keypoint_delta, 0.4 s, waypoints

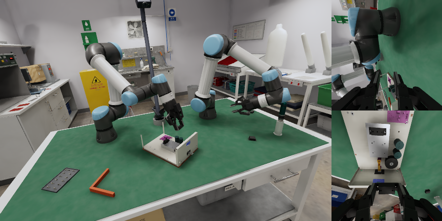R 38 423 798, 32 92 -21, 61 -4 79, 47. L 426 425 979, -77 41 48, 28 90 -32, 30. Camera 1360, -3 38 92, 100 8 0

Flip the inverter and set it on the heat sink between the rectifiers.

R506547477450515545441518526 L564487599555562466533584486
